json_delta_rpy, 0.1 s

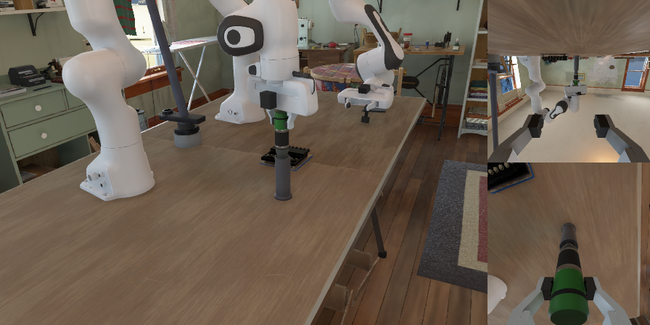R 492 -237 966, 1 2 -100, 94 -35 0, 35. L 525 360 851, -15 -96 -22, 99 -15 0, 60. Camera 875 -1063 1251, -47 79 -39, 87 49 -6

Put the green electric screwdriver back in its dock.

{"right": {"position": {"x": -0.2, "y": 0.0, "z": -1.3}, "grip": 0.31}}
